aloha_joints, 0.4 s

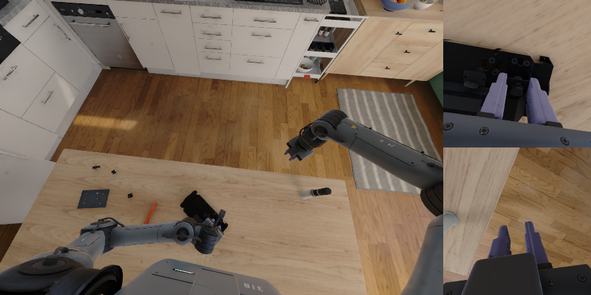R joints 87 42 -111 88 -67 -1 7, 509 -279 176, 0 0 -100, 77 64 0, 24. L joints 0 31 -74 122 -24 -84 -113, 131 27 61, 13 -8 -99, -56 -83 0, 31. Torso joints 677. Base. Head 10 68. Camera 216 10 865, 37 7 -93, 18 -98 0
[0.008, 0.548, -1.300, 2.126, -0.423, -1.474, -1.967, 0.33, 1.515, 0.728, -1.930, 1.537, -1.177, -0.026, 0.116, 0.26, 0.677, 0.000, 0.000, 0.000, 0.176, 1.185]

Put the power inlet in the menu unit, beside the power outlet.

[0.019, 0.554, -1.318, 2.126, -0.421, -1.471, -1.956, 0.01, 1.515, 0.728, -1.930, 1.538, -1.177, -0.026, 0.117, 0.26, 0.677, 0.000, 0.000, 0.000, 0.179, 1.186]
